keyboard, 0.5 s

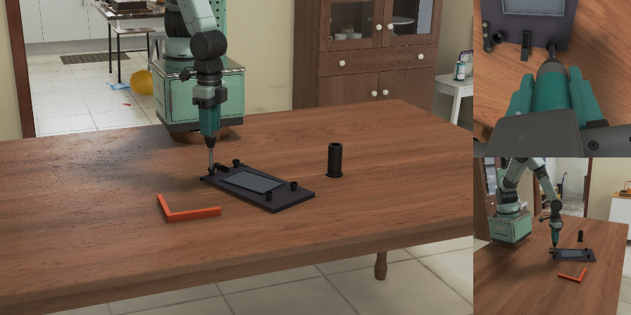R -75 536 1657, 0 100 0, -47 0 -88, 37. Camera 685, 0 35 94, 100 1 0

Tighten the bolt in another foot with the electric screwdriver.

> d26 r26 s30 e6 x37
